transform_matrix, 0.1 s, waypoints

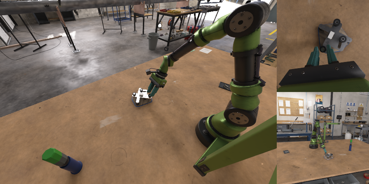R 380 106 75, 6 42 -90, 99 -14 0, 28. Camera 46 452 550, 57 -42 -70, -59 -80 0
matrix: 0.130 0.990 0.058 0.380 0.895 -0.142 0.423 0.106 0.427 -0.003 -0.904 0.075; gripper: 0.028

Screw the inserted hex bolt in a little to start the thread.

matrix: 0.150 0.988 0.023 0.381 0.975 -0.152 0.161 0.109 0.163 -0.002 -0.987 0.072
